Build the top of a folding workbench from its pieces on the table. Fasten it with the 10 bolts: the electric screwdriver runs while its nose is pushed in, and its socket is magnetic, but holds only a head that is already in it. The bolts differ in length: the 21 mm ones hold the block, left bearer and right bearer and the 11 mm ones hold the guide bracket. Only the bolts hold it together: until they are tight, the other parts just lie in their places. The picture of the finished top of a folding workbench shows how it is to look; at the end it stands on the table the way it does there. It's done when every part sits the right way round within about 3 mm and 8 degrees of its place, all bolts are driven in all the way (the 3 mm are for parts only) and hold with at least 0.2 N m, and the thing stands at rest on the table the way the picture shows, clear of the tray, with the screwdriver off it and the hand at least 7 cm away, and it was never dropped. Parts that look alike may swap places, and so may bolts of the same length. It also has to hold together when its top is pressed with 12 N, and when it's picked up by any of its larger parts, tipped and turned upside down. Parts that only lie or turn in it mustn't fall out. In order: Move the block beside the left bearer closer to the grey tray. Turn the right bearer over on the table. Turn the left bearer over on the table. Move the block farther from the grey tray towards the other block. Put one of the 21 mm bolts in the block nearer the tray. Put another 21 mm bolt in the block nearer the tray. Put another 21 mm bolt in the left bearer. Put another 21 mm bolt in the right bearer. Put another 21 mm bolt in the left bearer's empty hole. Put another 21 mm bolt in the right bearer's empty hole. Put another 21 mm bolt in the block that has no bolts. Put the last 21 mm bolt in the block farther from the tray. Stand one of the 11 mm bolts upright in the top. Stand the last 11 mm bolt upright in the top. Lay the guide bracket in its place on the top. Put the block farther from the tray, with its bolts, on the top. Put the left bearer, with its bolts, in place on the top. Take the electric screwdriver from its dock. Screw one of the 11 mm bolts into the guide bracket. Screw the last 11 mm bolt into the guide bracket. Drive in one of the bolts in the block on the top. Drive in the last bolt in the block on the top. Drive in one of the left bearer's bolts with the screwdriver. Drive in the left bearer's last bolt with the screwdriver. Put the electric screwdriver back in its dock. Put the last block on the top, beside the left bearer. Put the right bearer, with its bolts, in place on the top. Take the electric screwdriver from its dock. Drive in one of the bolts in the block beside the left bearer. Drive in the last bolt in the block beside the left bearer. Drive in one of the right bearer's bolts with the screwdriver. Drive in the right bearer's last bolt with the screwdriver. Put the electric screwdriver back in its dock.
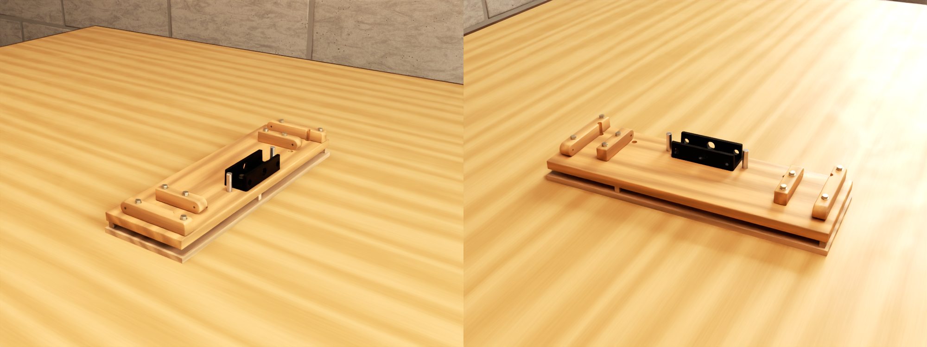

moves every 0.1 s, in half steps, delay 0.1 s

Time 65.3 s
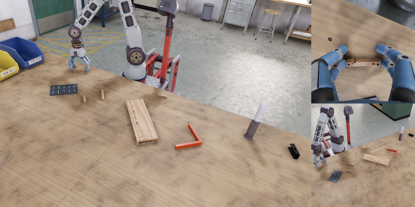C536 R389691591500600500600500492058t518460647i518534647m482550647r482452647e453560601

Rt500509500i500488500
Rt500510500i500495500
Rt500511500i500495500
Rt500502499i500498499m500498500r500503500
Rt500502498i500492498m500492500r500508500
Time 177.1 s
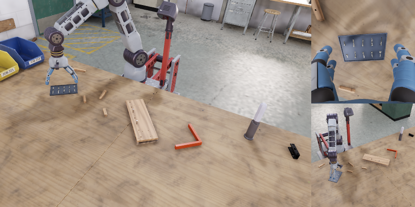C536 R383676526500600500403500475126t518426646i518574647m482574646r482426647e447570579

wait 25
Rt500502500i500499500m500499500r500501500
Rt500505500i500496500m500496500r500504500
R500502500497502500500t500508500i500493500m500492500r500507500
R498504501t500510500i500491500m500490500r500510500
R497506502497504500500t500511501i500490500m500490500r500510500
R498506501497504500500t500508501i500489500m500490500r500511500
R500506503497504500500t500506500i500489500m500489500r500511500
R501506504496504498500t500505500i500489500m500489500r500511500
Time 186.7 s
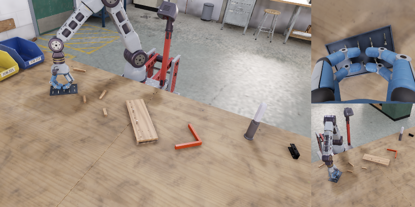C536 R381691529506598480400505496009t518488631i518513630m482512630r482488630e440572581

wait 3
R500504500
R502510499
R502512499e500514500
R499508498
hold
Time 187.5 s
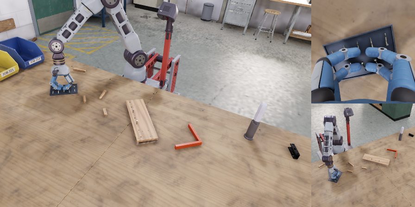C536 R381693529506598480400505496009t518488631i518513630m482512630r482488630e440573581

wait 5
Rm500500501
Rt500502500i500499501m500499501r500501501
Rt500505500i500496501m500495501r500505501
Rt500505500i500495500m500495500r500505500
Rt500504500i500495500m500495500r500506500
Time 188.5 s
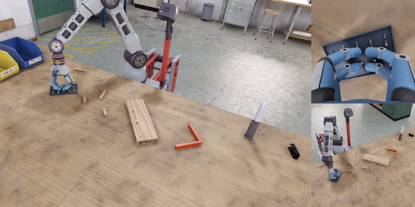C536 R381693529506598480400505496004t518491631i518511631m482510631r482490631e440574581

Rt500504500i500494500m500495500r500505500
Rt500500499i500498499m500498499r500503499
Rt500502497i500495496m500495497r500505496
Rt500502497
Rr500505496
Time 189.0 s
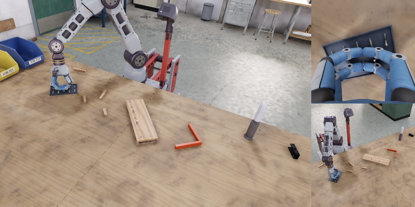C536 R381693529506598480400505496000t518494629i518506629m482507630r482493631e440574581

Ri500495497m500494496r500506496
Rt500503498m500493496r500507496
R500498500t500504498i500494497r500508495
R500486500m500492496e500484500
R500472500e500470500
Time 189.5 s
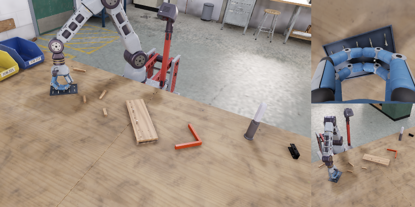C536 R381693529506598480400505496000t518494629i518506629m482507630r482493630e440574581

R500464500e499464498
R500474500
hold
hold
hold
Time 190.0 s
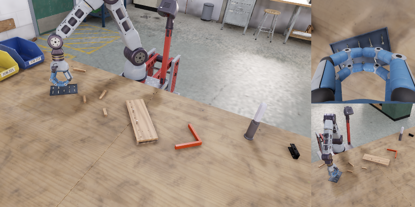C536 R381687529506598480400505496000t518494629i518506629m482506630r482493630e441568581

hold
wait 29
R503496500
R506492498497498500500
R515484490488494502500
R526478485480488501500
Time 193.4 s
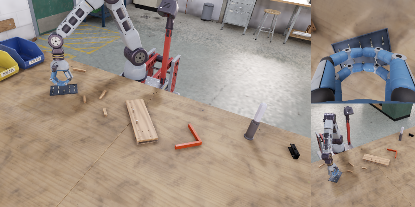C536 R382685528506597477400505494000t518494629i518506629m482506630r482493630e443567582

R540472476468480498500
R549472469458474495500
R554470465454470493500
R554472465451468490500
R554478465450468486500
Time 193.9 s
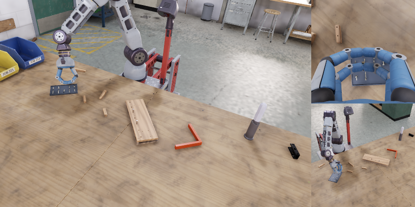C536 R394678520516585450404502473000t518494629i518506629m482506630r482493630e447565587

R552484466449468481500
R552488466451466477500m500493495
R552494469453466476500
R549500469455466472500
R547502466458466469500
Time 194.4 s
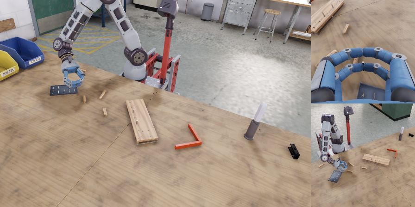C536 R408674510546553429416500445000t518494629i518506629m482506630r482493630e437569584

R541506465462468469500
R538514467467470468500
R529522475475476471500
R522526483482482481500
R513522490488490489500
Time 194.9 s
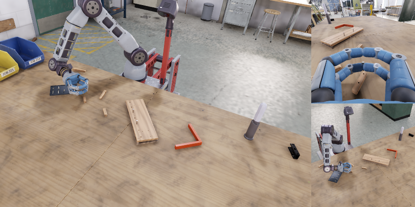C536 R419676502574515435434500425000t518494629i518506629m482506630r482493630e416587569

R506516495
R502508499
hold
hold
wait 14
R501504502
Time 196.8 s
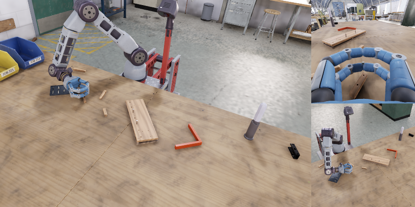C536 R420678501575512436435500424000t518494629i518506629m482506630r482493630e414589567

R501508502
R500514500
R499518498
R499518498
R500512500
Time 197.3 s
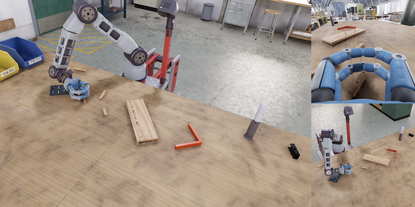C536 R420681501576512436435500424000t518494629i518506629m482506630r482493630e413591566

R500506500
hold
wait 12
R502498499
hold
R500500500
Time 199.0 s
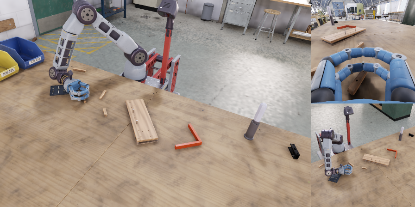C536 R420682501575512436435500424000t518494629i518506629m482506630r482493630e412592565

hold
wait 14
R500498500498500501500
R501498502
R501500502498500501500
hold
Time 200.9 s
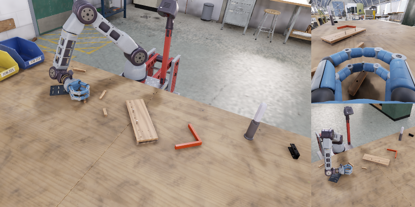C536 R420682502575512435435499424000t518494629i518506629m482506630r482493630e412592565

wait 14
R499502498
hold
R500500500
hold
hold
hold
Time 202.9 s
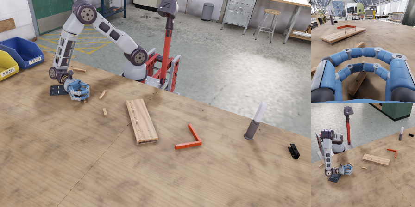C536 R420682501575512435435498424000t518494629i518506629m482506630r482493630e412592565

hold
R500502500
R500504500
R500506500
hold
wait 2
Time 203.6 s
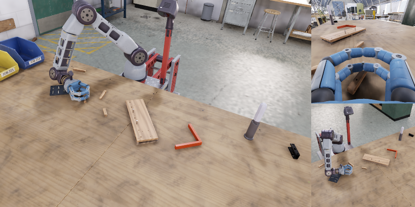C536 R420683501575512435435498424000t518494629i518506629m482506630r482493630e412593565

hold
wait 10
R500504500
hold
hold
R500500500
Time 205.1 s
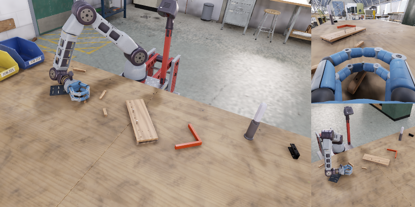C536 R420684501575512435435498424000t518494629i518506629m482506630r482493630e411593565

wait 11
Rt500502498i500496497m500495496r500505496
Rt500497500i500502500m500501499r500499499
Rt500493501i500507501m500507500r500494500
Rt500492501i500508501m500508501r500492501
Ri500507501
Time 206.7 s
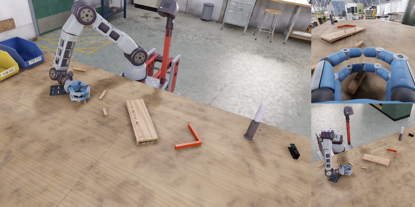C536 R420684501575512435435498424004t518490630i518509630m482509629r482491630e411593565

hold
hold
hold
hold
hold
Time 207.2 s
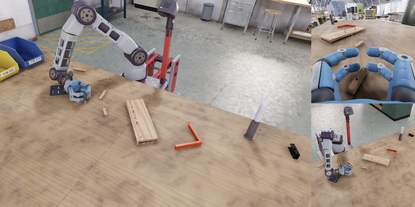C536 R420684501575512435435498424014t518485630i518514630m482514631r482485631e411593565

hold
hold
hold
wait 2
R500496500
R500490500
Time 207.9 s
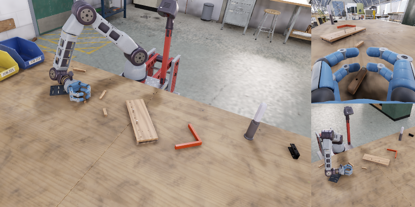C536 R420684501575512435435498424014t518485630i518515631m482514631r482485631e411593565

R500482500
R500476500
R500476500
R500482500
hold
